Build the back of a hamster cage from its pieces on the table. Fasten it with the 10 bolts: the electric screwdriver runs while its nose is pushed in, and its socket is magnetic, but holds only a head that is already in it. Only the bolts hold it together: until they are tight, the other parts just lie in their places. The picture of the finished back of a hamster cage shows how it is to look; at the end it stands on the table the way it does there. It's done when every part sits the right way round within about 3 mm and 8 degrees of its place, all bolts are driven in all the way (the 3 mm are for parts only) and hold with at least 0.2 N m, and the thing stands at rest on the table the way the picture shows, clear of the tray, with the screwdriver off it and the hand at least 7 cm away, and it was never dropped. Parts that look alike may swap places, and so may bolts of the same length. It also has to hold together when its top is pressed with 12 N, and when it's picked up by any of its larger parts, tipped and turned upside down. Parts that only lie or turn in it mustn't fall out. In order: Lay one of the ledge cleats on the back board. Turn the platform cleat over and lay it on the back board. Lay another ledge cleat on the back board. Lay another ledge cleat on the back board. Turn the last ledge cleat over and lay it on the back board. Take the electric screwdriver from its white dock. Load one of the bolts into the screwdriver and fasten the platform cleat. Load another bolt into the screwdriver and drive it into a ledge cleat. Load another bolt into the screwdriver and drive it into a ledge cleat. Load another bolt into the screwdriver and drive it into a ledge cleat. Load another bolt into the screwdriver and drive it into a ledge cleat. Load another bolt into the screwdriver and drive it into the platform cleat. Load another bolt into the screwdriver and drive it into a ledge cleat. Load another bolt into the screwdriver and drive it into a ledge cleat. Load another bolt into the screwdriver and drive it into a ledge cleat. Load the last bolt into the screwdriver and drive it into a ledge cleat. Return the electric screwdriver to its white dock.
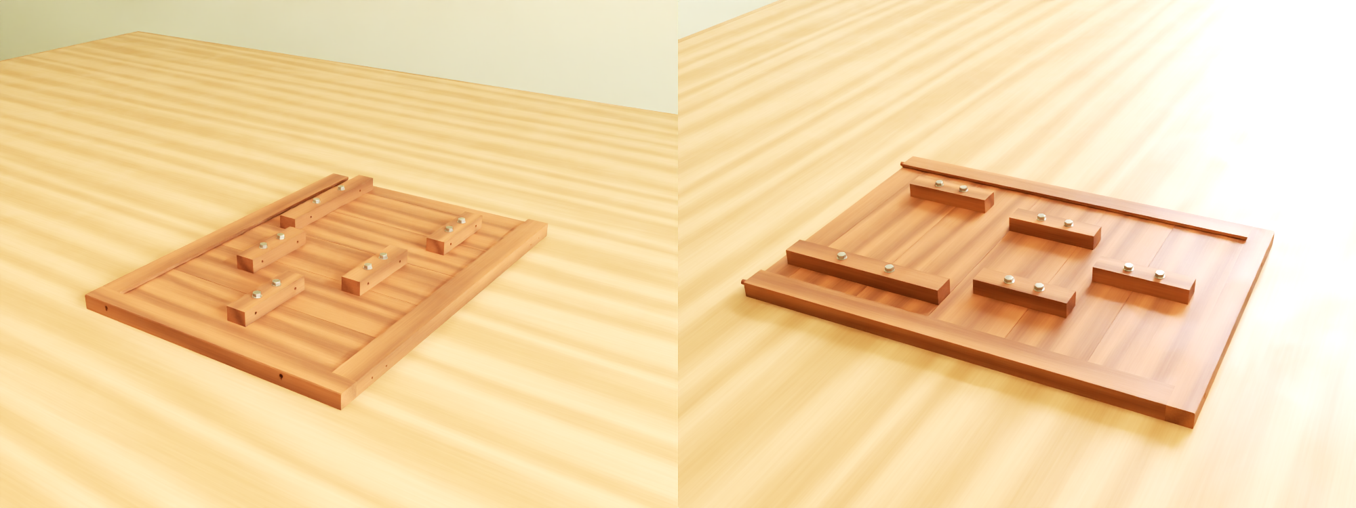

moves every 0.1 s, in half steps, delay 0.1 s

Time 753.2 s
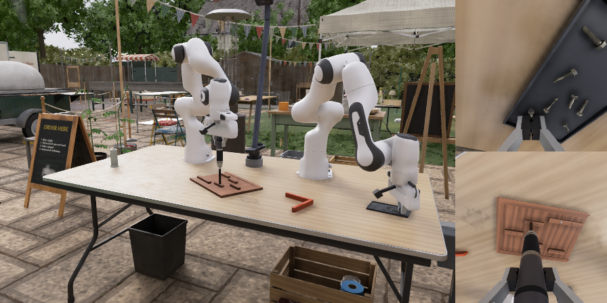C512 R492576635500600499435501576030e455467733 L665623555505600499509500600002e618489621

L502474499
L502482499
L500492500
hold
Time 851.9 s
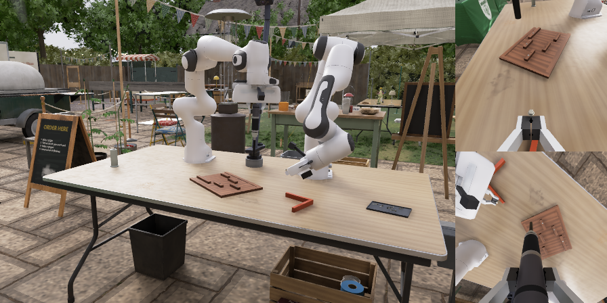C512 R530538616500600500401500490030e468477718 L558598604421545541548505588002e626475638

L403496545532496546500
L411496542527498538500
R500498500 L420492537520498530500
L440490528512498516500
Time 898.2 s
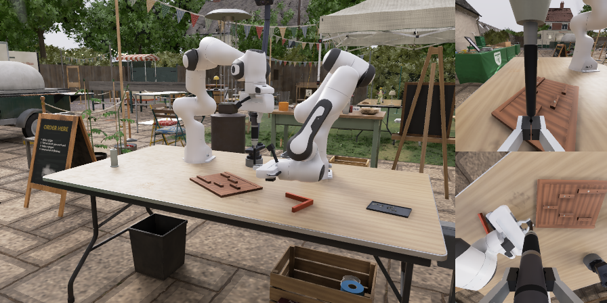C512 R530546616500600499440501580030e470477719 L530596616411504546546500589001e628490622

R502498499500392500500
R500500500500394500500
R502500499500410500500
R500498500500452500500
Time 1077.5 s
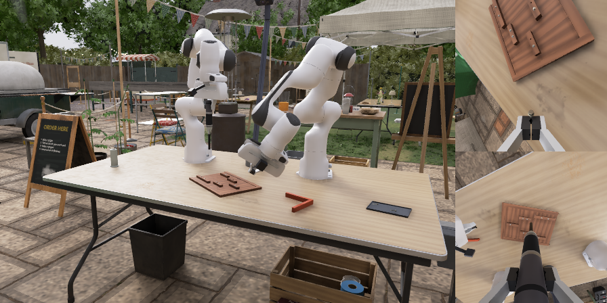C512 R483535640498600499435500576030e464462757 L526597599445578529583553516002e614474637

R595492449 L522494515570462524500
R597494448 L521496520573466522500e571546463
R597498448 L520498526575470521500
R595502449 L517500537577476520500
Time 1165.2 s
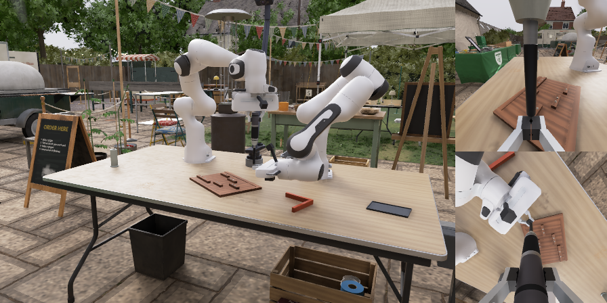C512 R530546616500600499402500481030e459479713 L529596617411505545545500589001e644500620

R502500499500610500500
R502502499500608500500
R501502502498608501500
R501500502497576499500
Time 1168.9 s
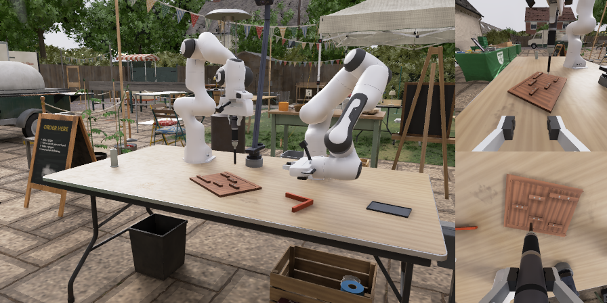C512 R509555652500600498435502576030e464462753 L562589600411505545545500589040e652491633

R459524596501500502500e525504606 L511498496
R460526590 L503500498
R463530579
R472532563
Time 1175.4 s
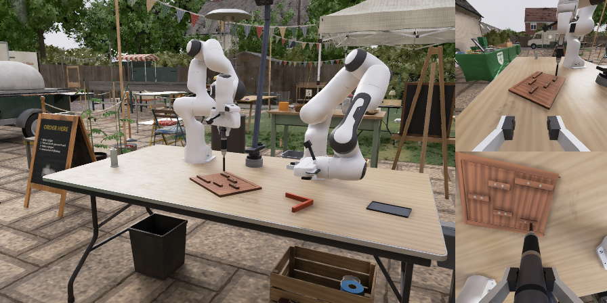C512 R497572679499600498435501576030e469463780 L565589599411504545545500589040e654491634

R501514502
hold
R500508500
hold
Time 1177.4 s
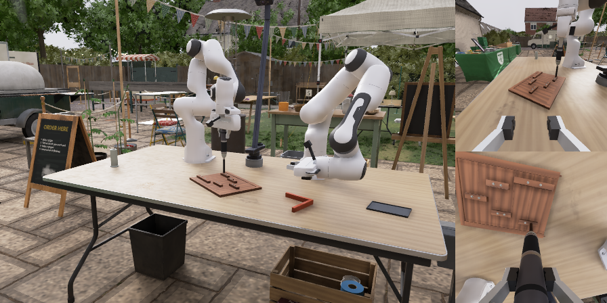C512 R497574679498600498435501576030e469463777 L565589599411504545545500589040e654491634

hold
R500506500
hold
hold
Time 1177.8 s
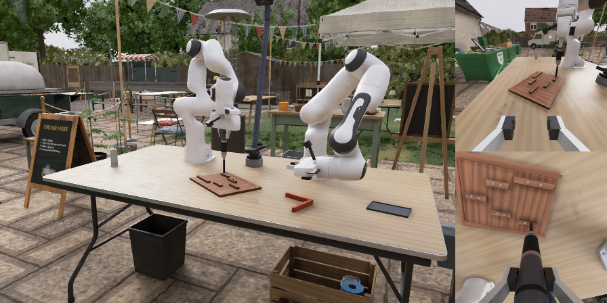C512 R497574679499600498435501576030e469463777 L565589599411504545545500589040e654491634

hold
R501508502
hold
hold
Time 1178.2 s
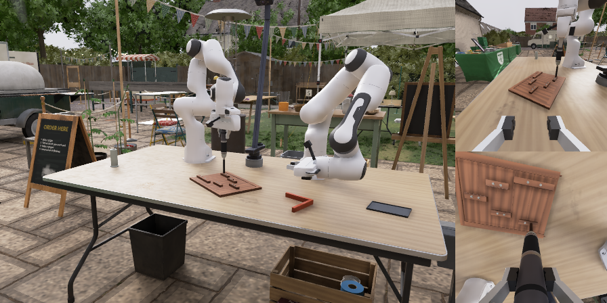C512 R497575679499600498435501576030e469463777 L565589599411504545545500589040e654491634

hold
hold
hold
hold
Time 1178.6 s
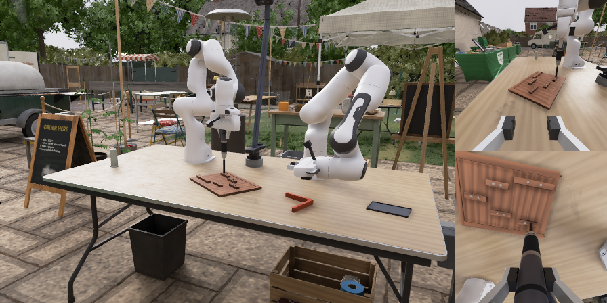C512 R497575679499600498435501576030e469463777 L565589599411504545545500589040e654491634

R501508502
hold
hold
hold
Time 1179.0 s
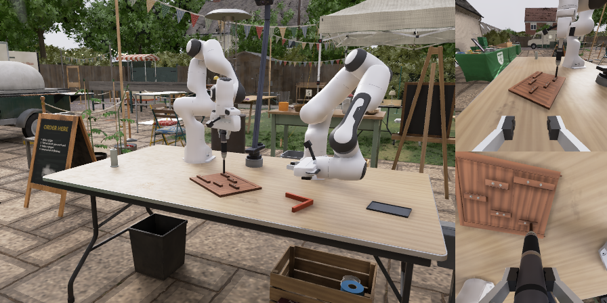C512 R497575679498600498435501576030e469463777 L565589599411504545545500589040e654491634

hold
hold
R500508500
hold
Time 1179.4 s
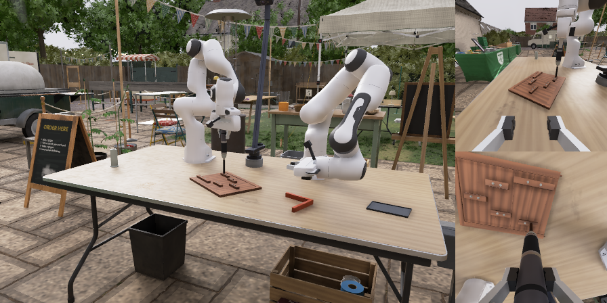C512 R497575679498600498435501576030e469463776 L565589599411504545545500589040e654491634

hold
hold
hold
hold
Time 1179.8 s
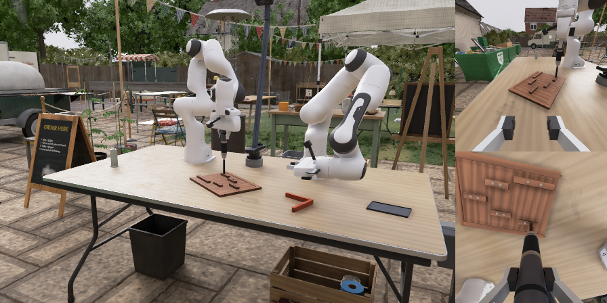C512 R497575679499600498434501575030e469463776 L565589599411504545545500589040e654491634

R499508503
hold
hold
hold
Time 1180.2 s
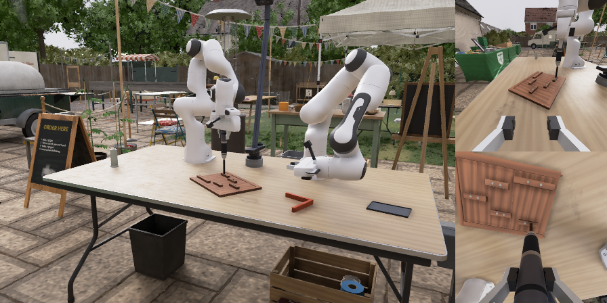C512 R497575679499600498435501576030e469463776 L565589599411504545545500589040e654491634

hold
hold
hold
hold
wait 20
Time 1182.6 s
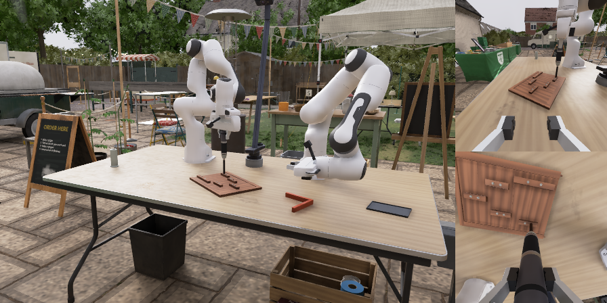C512 R497575679499600498435501576030e469463776 L565589599411504545545500589040e654491634

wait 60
R500506500
R516504484509500508500
R534502464522500517500
R544506452529500522500
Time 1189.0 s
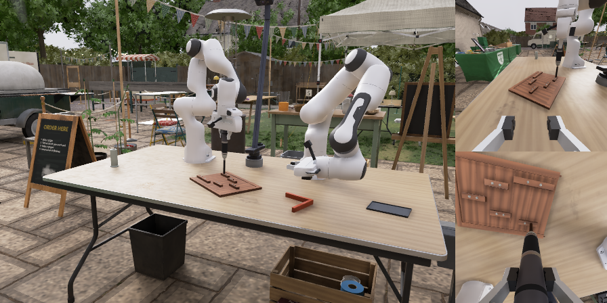C512 R500575676493600503436493576030e469462773 L565589599411505545545500589040e654491634

R544512449530500520500 L500500500
R545514446530500520500
R544514444529500518500
R536508451521500513500
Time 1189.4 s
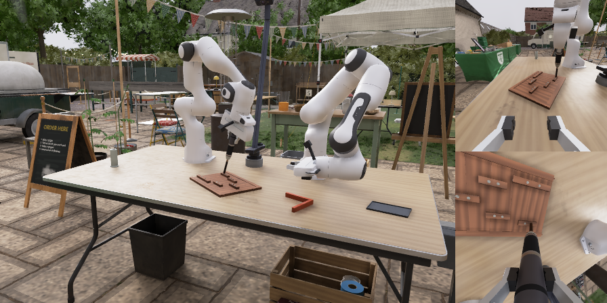C512 R508577666474593526440464571030e462465740 L565589599411505545545500589040e653490634

R526498464512500509500
R489482493502498503500
R445470520499496498500
R417460537496496493500
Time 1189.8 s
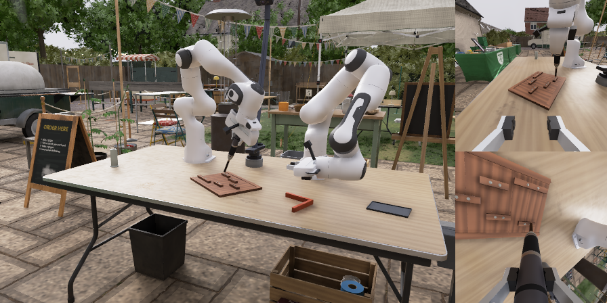C512 R510576661469589533442455568030e460472724 L565589599411505545545500589040e653491634

R411456545496496493500 L500500500
R408456544496494493500
R406458541497494495500
R407460538497496495500
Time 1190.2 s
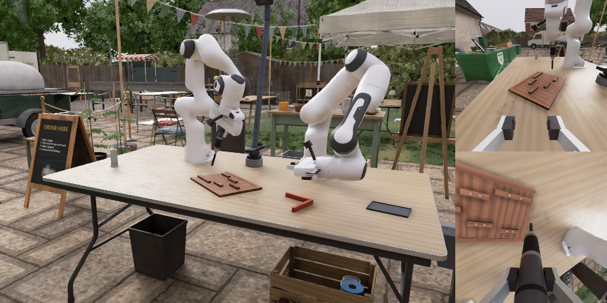C512 R488566671474593528435462566030e466462756 L565589599411504545545500589040e654491634

R409460539495496496500
R409460539495494496500
R410462536495494496500
R408462537497494495500
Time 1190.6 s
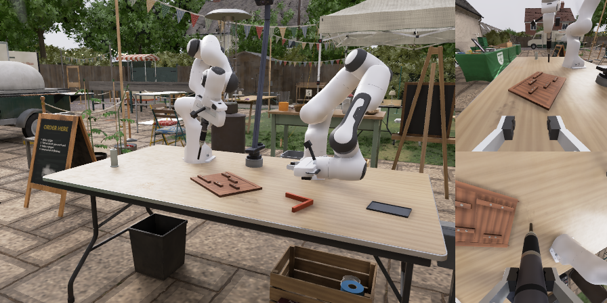C512 R471560678477594524431467565030e471463773 L565589599411504545545500589040e654491634

R405464539497494495500
R403468540495494496500
R404472542495496496500
R405474544497496495500
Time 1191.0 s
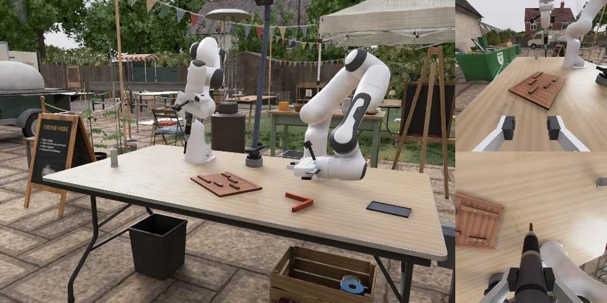C512 R448552687482597519426474562030e474468791 L565589599411504545545500589040e654491634

R405474544497494495500
R405476544496494498500
R402478543496494498500
R402482543496496498500
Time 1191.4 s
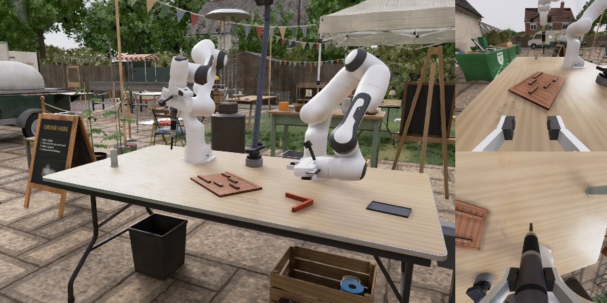C512 R431548695485598515423479560030e475471798 L565589599411504545545500589040e654491634

R401484544495496496500
R401484544495496496500
R398486543495494496500
R397490541496494498500
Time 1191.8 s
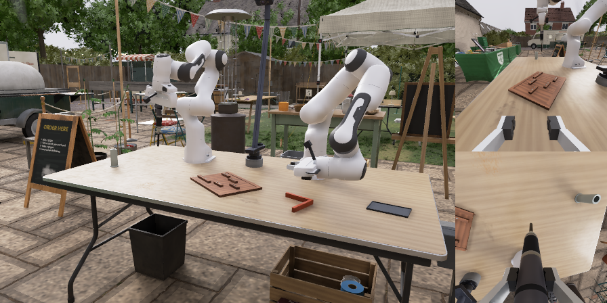C512 R410545704489599510419485557030e476472801 L565589599411504545545500589040e654491634

R395494542496496498500
R397496541496496498500
R397500541496496498500
R397500541496496498500
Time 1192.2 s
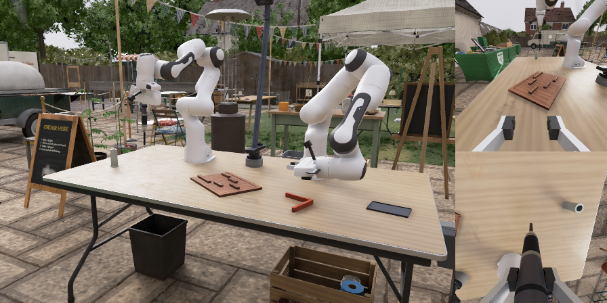C512 R389544713492599506416490554030e473470797 L565589599411504545545500589040e653491634

R398500543496496498500
R398498543496496498500
R398496543496496498500
R398498543496494498500
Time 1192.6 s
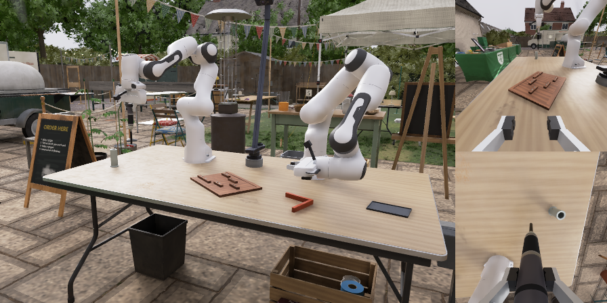C512 R368544722495600502414495551030e466466791 L565589599411505545545500589040e653491634

R398500543496494498500
R402504543496496498500
R409508542496496498500
R432530530499498498500
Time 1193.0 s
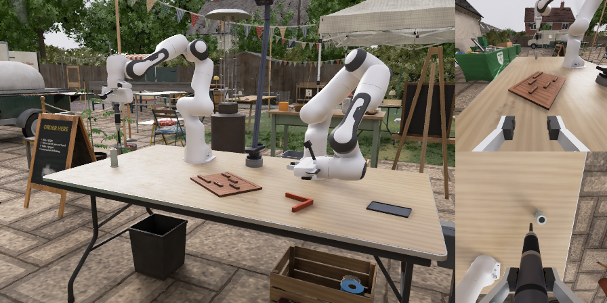C512 R348545731499600498412500547030e455463783 L565589599411505545545500589040e653491634

R460556519500500500500
R483572507
R493572504
R498558501
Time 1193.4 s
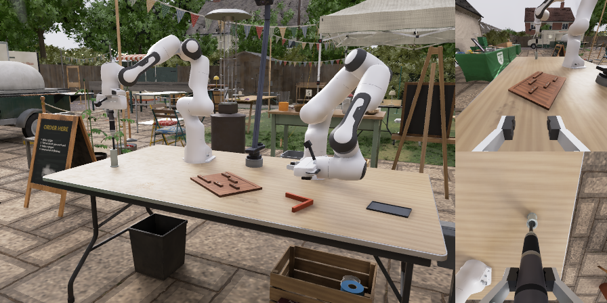C512 R340558734499600497411501546030e445462773 L565589599411505545545500589040e653491634

R501544502
R500524500
hold
hold
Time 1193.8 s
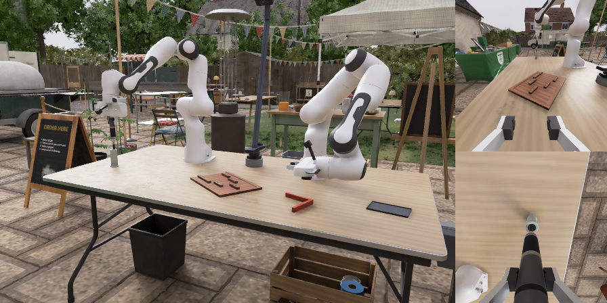C512 R340565734499600497411500546030e442462771 L565589599411505545545500589040e653491634

hold
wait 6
R499510498
R499526498
R502540499
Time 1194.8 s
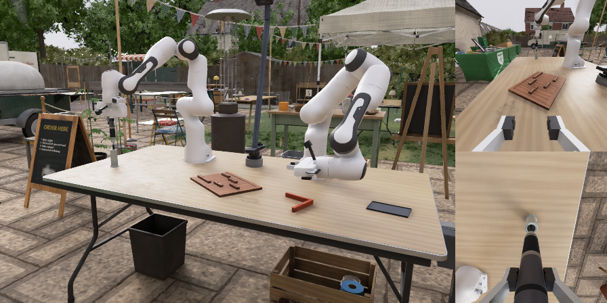C512 R340566734499600498411500546030e442462770 L565589599411504545545500589040e653491634

R502544499
R502540499
R500532500
R498518501
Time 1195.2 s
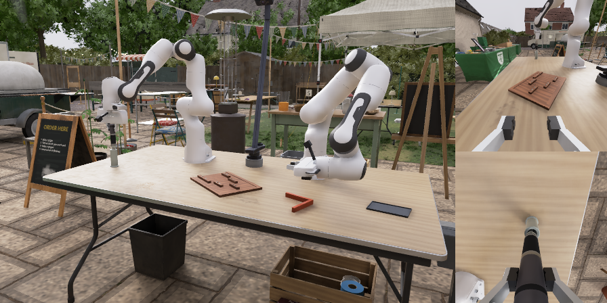C512 R340575734499600498411500546030e438462765 L565589599411505545545500589040e653491634

R500510500
R500504500
R501504502
hold
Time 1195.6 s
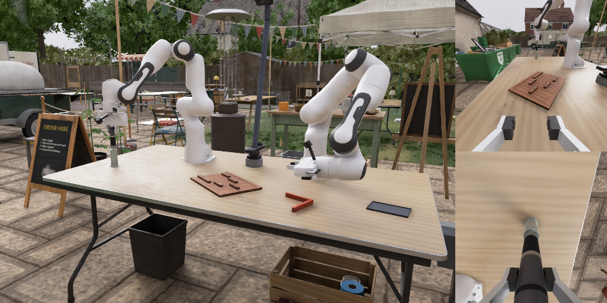C512 R340578734499600498411500546030e436463763 L565589599411505545545500589040e653491634

hold
hold
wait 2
R502502499501500497527
hold
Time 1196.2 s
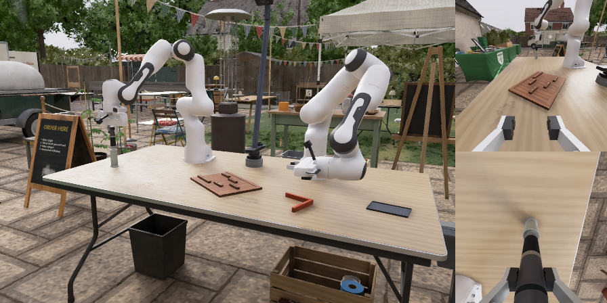C512 R340578734498600497411500546030e436463763 L565589599411504545545500589040e653491634

hold
hold
hold
hold
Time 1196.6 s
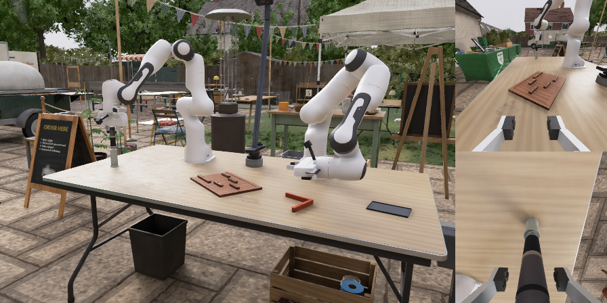C512 R340578734499600497411501546057e436463763 L565589599411504545545500589040e653491634

R500494500
R500472500
R500446500
R497430499
R496428498
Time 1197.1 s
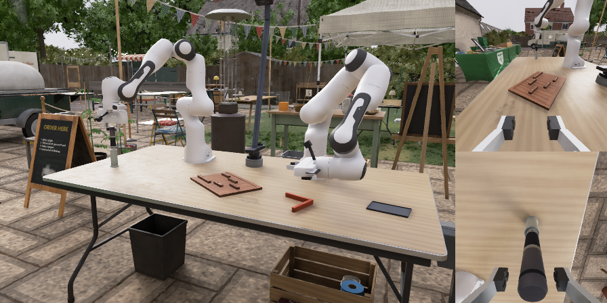C512 R340573734499600497411501546057e439462766 L565589599411504545545500589040e654491634

R499440498
R499458498
R500482500
hold
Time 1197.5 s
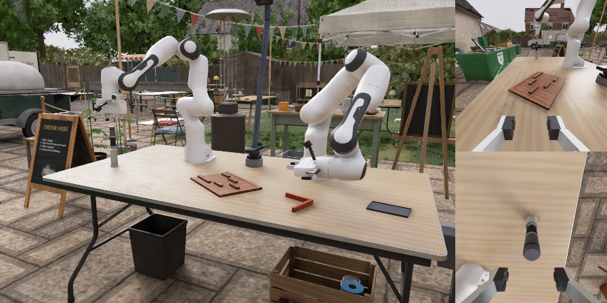C512 R340560734499600497411500546057e444462772 L565589599411504545545500589040e654491634

hold
hold
hold
hold
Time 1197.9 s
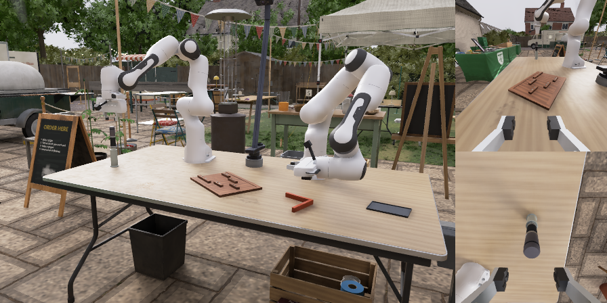C512 R340559734499600497411501546057e444462772 L565589599411504545545500589040e653491634

hold
hold
hold
hold
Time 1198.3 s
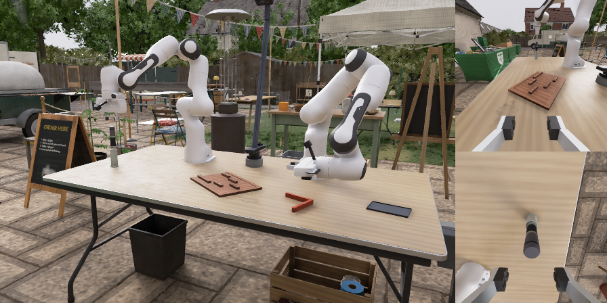C512 R340559734499600497411501546057e444462772 L565589599411504545545500589040e653491634

done
